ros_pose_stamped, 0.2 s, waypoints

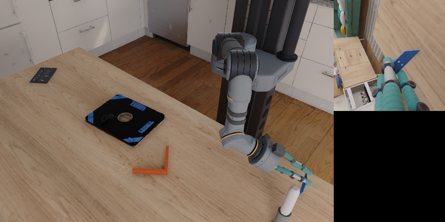R 347 473 832, -45 76 -47, 77 5 -64, 27. Base. Camera 1125 555 1651, -56 -52 -64, -68 74 0
pose: {position: {x: 0.3469, y: 0.4731, z: 0.8322}, orientation: {x: -0.685, y: -0.515, z: -0.059, w: 0.511}}
gripper: {position: 0.0268}
base: {forward: 0.0000, left: 0.0000, turn_left: 0.000}

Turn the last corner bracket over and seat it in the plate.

pose: {position: {x: 0.3495, y: 0.4741, z: 0.8393}, orientation: {x: -0.716, y: -0.352, z: 0.046, w: 0.601}}
gripper: {position: 0.0245}
base: {forward: 0.0000, left: -0.0002, turn_left: 0.000}
